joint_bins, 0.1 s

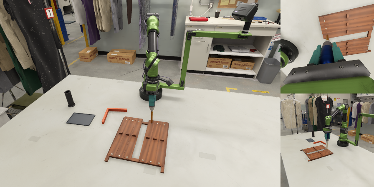R joints -10 0 1 121 -17 69 80, 304 63 172, 1 2 -100, 100 2 1, 34. Camera 987 174 691, -80 -21 -56, -24 97 -2

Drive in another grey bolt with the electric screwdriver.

128 129 128 129 129 126 129 65
